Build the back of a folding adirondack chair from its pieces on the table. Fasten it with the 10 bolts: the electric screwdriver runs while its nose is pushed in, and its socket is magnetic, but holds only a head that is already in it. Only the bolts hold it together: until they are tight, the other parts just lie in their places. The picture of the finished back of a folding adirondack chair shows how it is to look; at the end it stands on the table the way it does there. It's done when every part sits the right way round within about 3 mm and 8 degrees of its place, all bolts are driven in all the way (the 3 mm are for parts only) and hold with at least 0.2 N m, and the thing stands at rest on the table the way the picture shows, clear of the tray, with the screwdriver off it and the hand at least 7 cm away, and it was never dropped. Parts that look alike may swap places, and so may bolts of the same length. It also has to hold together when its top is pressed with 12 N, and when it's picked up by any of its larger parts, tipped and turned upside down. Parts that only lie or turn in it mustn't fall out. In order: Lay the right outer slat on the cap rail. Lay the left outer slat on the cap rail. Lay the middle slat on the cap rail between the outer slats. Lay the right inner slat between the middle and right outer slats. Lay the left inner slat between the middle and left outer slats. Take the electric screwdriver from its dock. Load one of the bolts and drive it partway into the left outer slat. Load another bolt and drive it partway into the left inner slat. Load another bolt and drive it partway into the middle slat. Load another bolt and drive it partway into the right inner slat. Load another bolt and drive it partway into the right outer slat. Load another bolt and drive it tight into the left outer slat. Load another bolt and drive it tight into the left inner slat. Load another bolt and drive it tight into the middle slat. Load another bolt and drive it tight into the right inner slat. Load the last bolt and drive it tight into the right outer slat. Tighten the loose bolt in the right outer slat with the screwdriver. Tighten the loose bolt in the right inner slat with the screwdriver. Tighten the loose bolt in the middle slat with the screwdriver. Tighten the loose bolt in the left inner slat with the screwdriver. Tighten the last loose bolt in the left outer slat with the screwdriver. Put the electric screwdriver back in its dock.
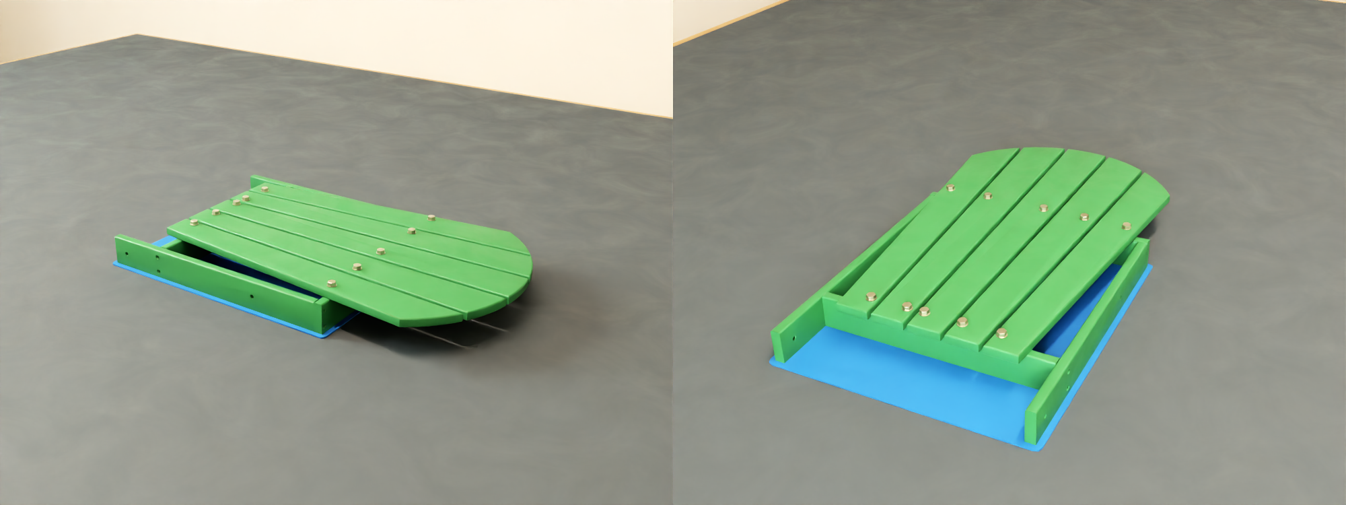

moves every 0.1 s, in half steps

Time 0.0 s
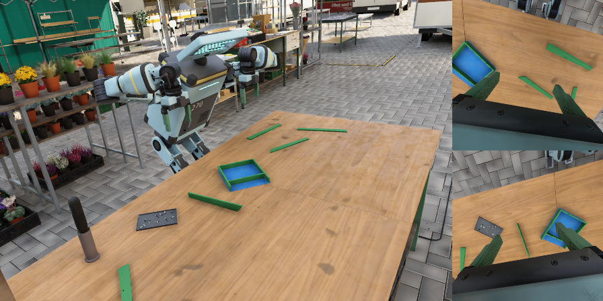C525 R441619561500600500558500581110e368581581 L518622647500600500558500581110e554590711

hold
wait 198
R500494500 L500494500e500504497
R500478500e497470506 L500478500
R500466500499500499500e496450510 L500464500499500499500e494492492
R499466501e496448510 L499464501
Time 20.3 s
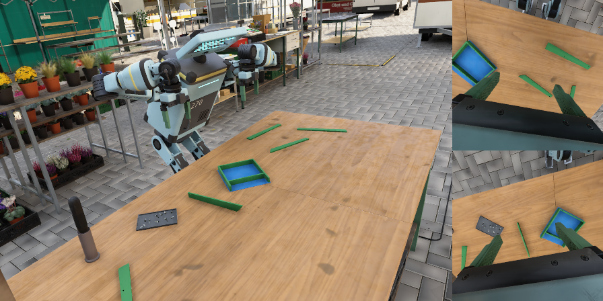C525 R441614561501600499558500581110e367575582 L518618647500600500558500581110e554589710

R500476500500500500500 L500478500500500500500e494496495
R500494500501500501500 L501496499501500501500
hold
hold
R500496500
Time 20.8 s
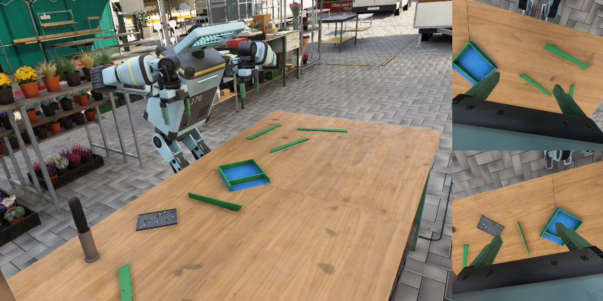C525 R441612561500600500558500582110e367569583 L519616647500600500558500581110e553589710

hold
hold
hold
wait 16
L501500501500500500460
L507506501500496500460
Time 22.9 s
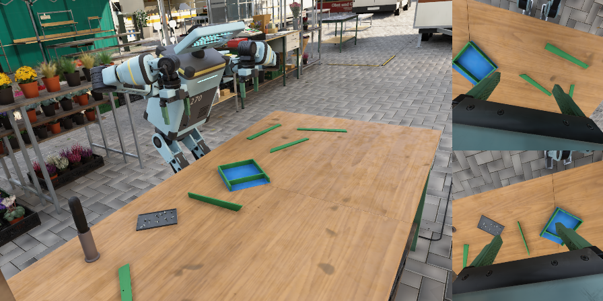C525 R441611561500600499558500582110e367569583 L519615647500600500558500581100e553589710

L514514502500492500460e508496512
L530528503500484500460e514486526
L547542505500476500467e519482539
Re500490500 L561554507500470500500e519480547
L568566508500464500500e519500544
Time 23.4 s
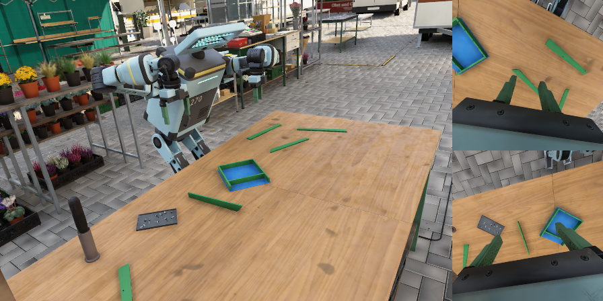C525 R441611561501600499558500582110e367570583 L530626648500600500540500592046e557586717

L572570507500462500500
L574576508500462500500
L574572508500462500500
L573568510500462500500
L573570510499462499500
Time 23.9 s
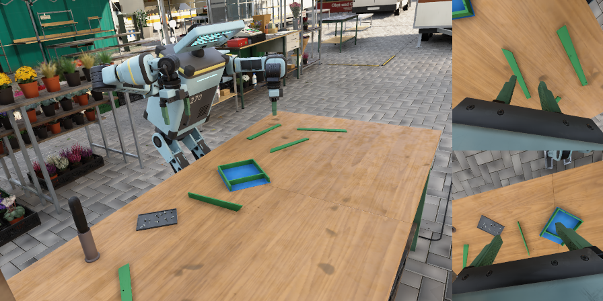C525 R441612561500600500558500582110e367568583 L548644650499600501508499600046e560595726

L573570510499464499500
L573570510500464500500
L571568508500462500500
L571570508499462499500
L571570508499462499500
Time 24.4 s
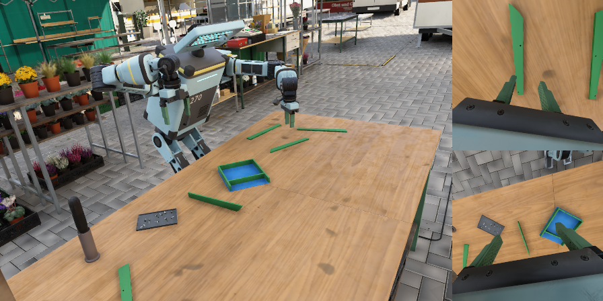C525 R441611561500600499558500582110e367568583 L570665653499600500469500595046e561604729

L567566507500466500500
L555564505500472500500
L538556503500482497500
L521546500500490497500
L508530500
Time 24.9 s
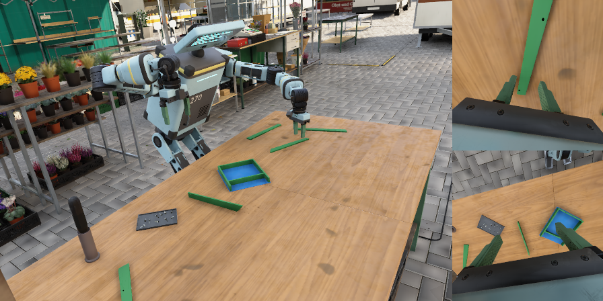C525 R441611561500600499558500582110e367568583 L581680654499600500451499587046e559612727

L501518501
L500508500
hold
hold
L500500500
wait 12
L499500499
L490500493500498500500
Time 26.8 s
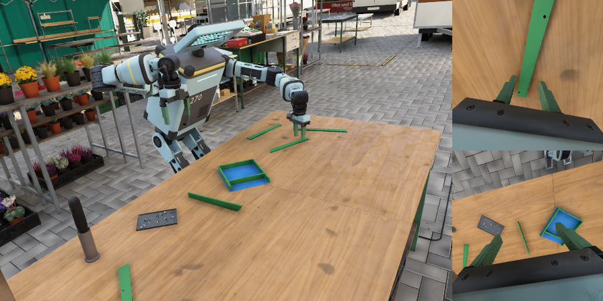C525 R441611561500600499558500582110e367568583 L581682654500600500452500588046e559613727

L480500487
L469500477
L461500472
L465506476
L477512484
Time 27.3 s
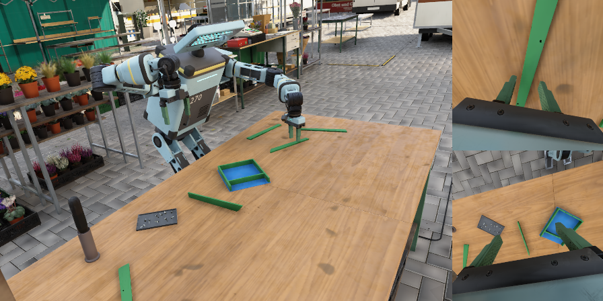C525 R441612561500600499558500582110e367568583 L573682648500600500451500587046e557614723

L488520492
L497522497
L500518500
L500512500
hold
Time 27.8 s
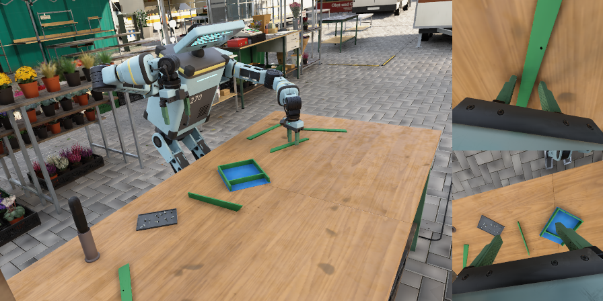C525 R441611561500600499558500582110e367568583 L572687647500600500451500587046e556616721

hold
L500500500500500500460
L500500500500500500460
L500500500500500500460
L500500500500500500473
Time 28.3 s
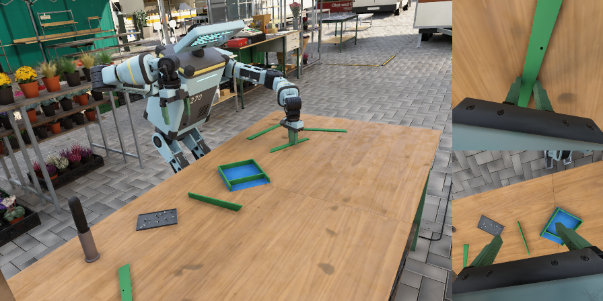C525 R441611561500600499558500582110e367568583 L571687647500600500451500587026e556616721

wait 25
R501502499
R504504496499502499500
R507508493496504496500
R508512488493506493500e494502503
R511514485491506492500
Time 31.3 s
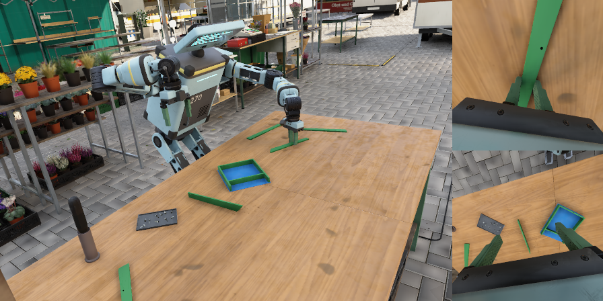C525 R442613560503600496560501580110e367569583 L572687647500600500451500587025e556616721

R515514484490506491500e494502503
R518518481490508488500e493504502
R519520479488508486500e492506503
R522522479487508485500e492508503
R524522476486508482500e490508502
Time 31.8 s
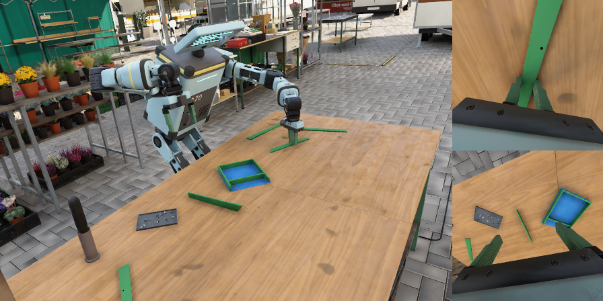C525 R447618555513598485566502575110e365570584 L571687647500600500451500587025e556617721

R527520476485506478500e489508503
R532520477483506477500e489510503 L500500500
R533520482485504475500e489512503
R536516484485502472500
R542516490486500471500e489514503
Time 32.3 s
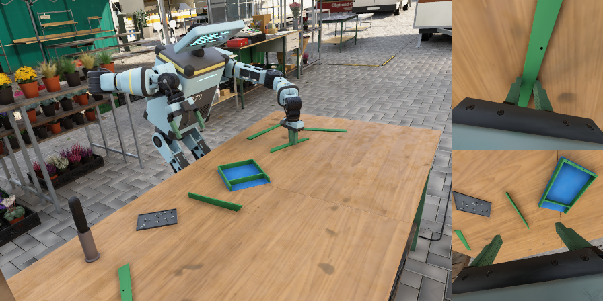C525 R454623549531591472569498572110e362573584 L572687647500600500451500587025e556616721

R559506497484492464500
R587486509477478457500
R606466524474466452500
R611452539472460447500
R607438555471458446500
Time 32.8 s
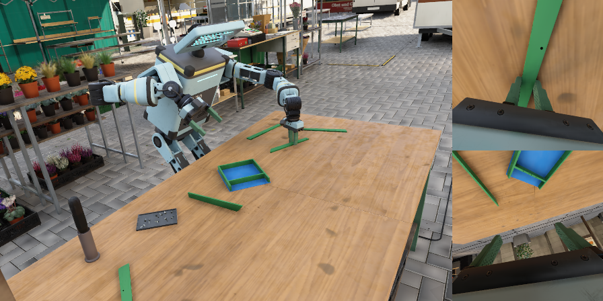C525 R479618553572561468548489587110e362585581 L572687647500600500451500587025e556617721

R596424569468456443500
R576408556461460445500
R556400540455466448500
R541400541451466450500
R531406552447464454500e517526491
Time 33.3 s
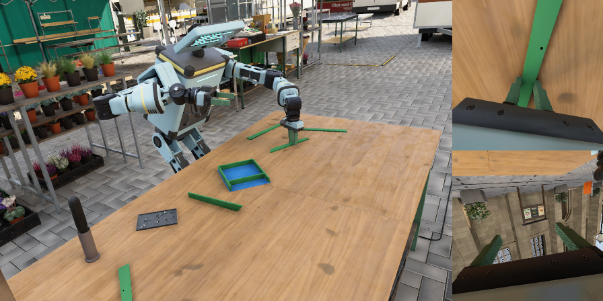C525 R498595568599509487512510599110e367597577 L572687647500600500451500587025e556617721

R521414568444462457500
R512428584443460459500
R504448596445458463500e528528487
R496462605442456466500
R489482612438452470500
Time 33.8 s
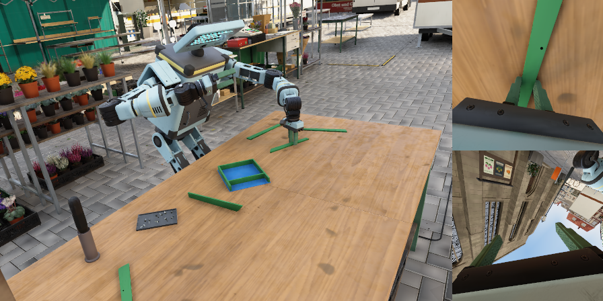C525 R500578592593477529489559580110e373603574 L571687647500600500451500587025e556616721

R482500608438454476500
R478524604437454480500
R473542597437454483500
R473558583436456487500e536502487
R470570568436458493500
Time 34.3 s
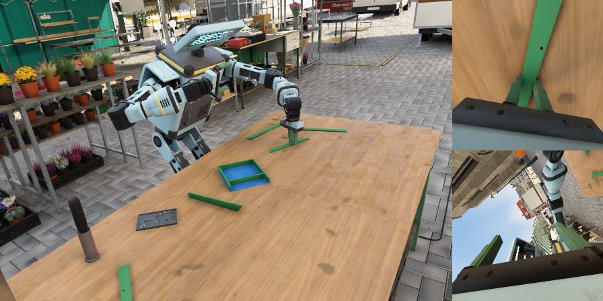C525 R494585619567495574480595525110e382606571 L571687647500600500451500587025e556616721

R470580554436458496500
R470586535436462499500e538492488
R474588517436464501500
R475584501438468506500
R478582485438472508500e534484493
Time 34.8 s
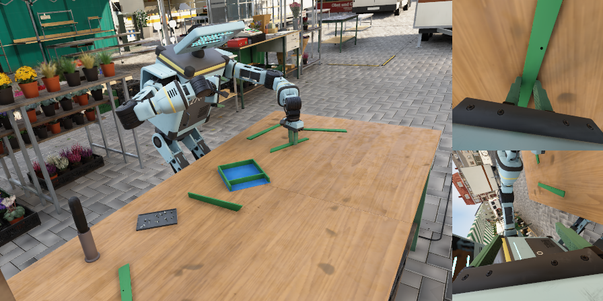C525 R486608627538543582482590461110e392604568 L572687647500600500451500587025e557617721

R479576473440474510500
R481568461444478511500
R485558454447482511500e528482496
R488546448448484512500
R489536444451486512500
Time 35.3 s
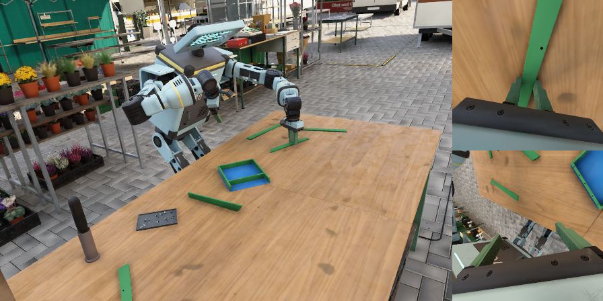C525 R482624617519580557487560421110e400600567 L572687647500600500451500587025e556616721

R490530442454490512500
R492520444458492510500e518480498
R493512448462494509500
R494506451465496509500
R495502455469498510500
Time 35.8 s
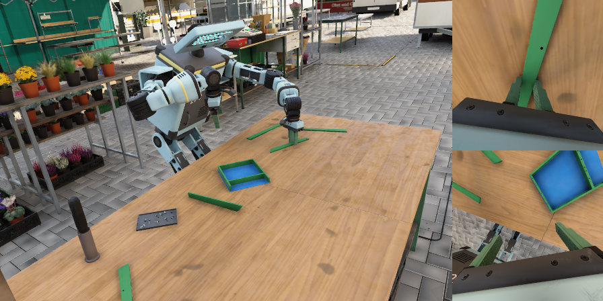C525 R479630601506598520490520403110e405596566 L572687647500600500451500587025e556616721

R496500463475498507500
R496498469479498505500
R496498475483500506500
R498496482489500503500
R500498489493500502500e500490500
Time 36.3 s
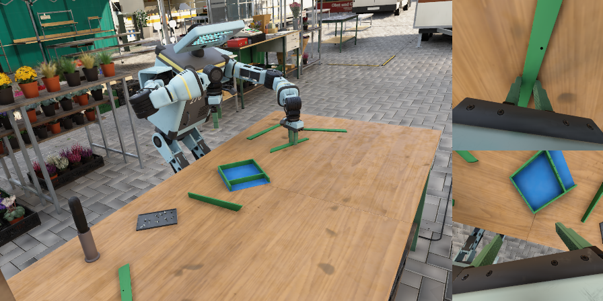C525 R479630593500600502490502400110e408594566 L572687647500600500451500587025e556616721

hold
hold
R500498500
hold
hold
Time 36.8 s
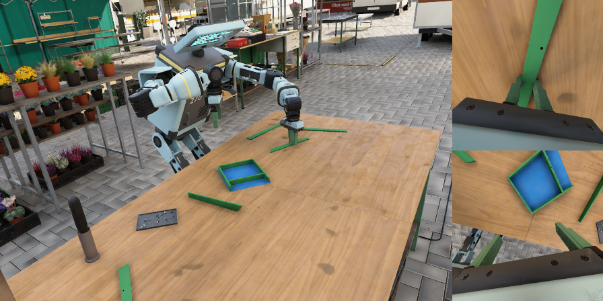C525 R478630592500600501490501400110e408593566 L572687647500600500451500587025e556616721

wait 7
R501502501500500500460 L500498500
R507502501504502496460 L500494500
R517504502511504491460 L500488500
R529508504523508483460 L500476500
R540514507533512479467 L500468500
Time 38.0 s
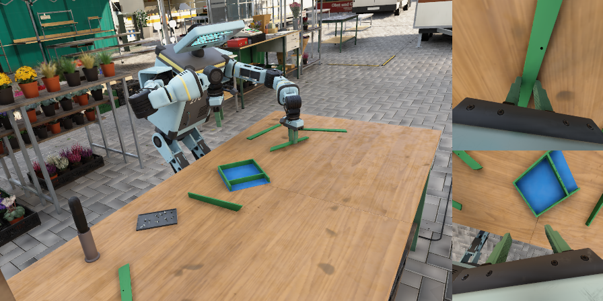C525 R482631593507599510488510401061e407594566 L572684647500600500451500587025e557615722

R548514506541514476500 L500460500
R556514507547514472500 L499458499499500501500
R558514507548516471500 L497456494496504504500
R556512507548516474500 L490460491493508505500
R554510506550514475500 L479462484486514509500
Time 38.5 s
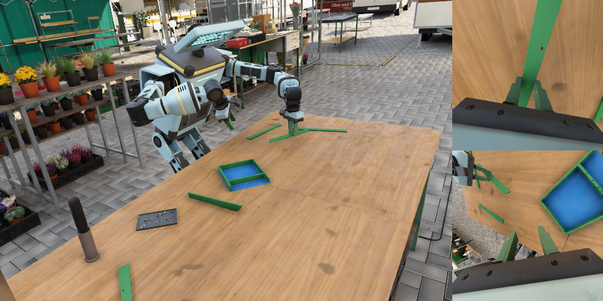C525 R497634595533582546482553417043e403603567 L571673646498600497454502589025e558610724

R554510506551512477500 L471466476479520514500
R555508505551510477500e510538504 L465470470472524515500
R554508503551510477500 L459470465468528517500
R554508503553510478500 L456470465467530516500
R552506502553508481500 L456468465464528513500
